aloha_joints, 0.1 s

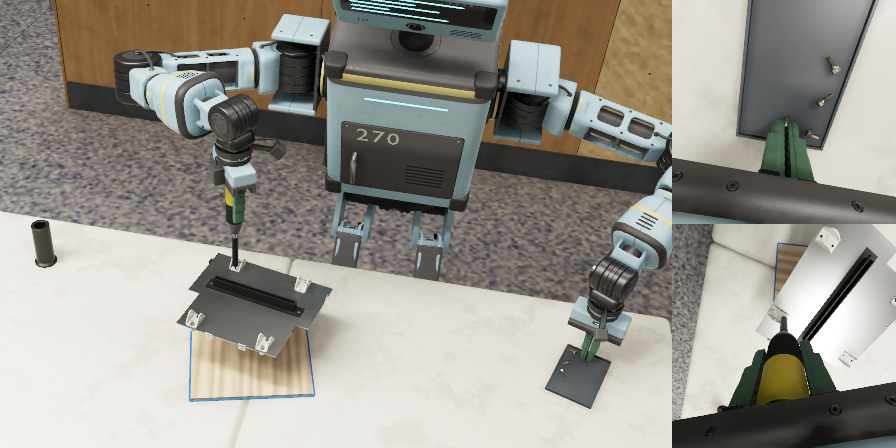R joints 115 65 -82 123 -82 98 -66, 398 -295 279, 0 1 -100, 82 57 0, 35. L joints 90 81 -102 110 -107 60 12, 357 453 15, 0 0 -100, -38 -93 0, 2. Torso joints 446. Base. Camera 1718 47 1291, -79 -8 -60, -16 98 7
[1.563, 1.410, -1.781, 1.920, -1.867, 1.041, 0.210, 0.02, 2.015, 1.130, -1.431, 2.153, -1.438, 1.715, -1.144, 0.32, 0.446, 0.000, 0.000, 0.000]

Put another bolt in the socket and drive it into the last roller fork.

[1.561, 1.408, -1.782, 1.917, -1.868, 1.039, 0.210, 0.00, 2.018, 1.128, -1.430, 2.152, -1.437, 1.718, -1.143, 0.23, 0.446, 0.000, 0.000, 0.000]
